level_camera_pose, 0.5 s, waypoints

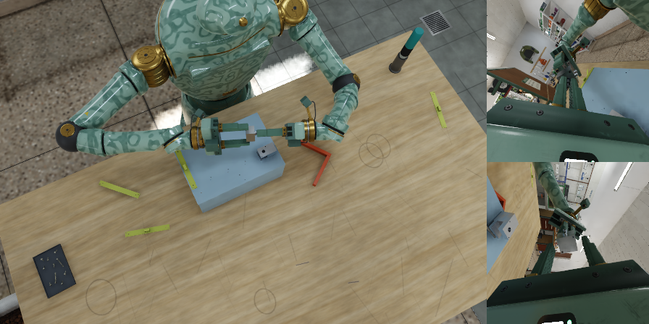R 2 1091 449, 100 -5 5, -7 -92 38, 52. L 49 1090 453, -100 6 -4, 3 92 38, 7. Base. Camera 1384, 0 95 32, 100 0 0
R501773362600495505493408538052 L512772363400506496503592538007 B500500500

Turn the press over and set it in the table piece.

R502773362600496504494408538052 L512772363400505496503592538000
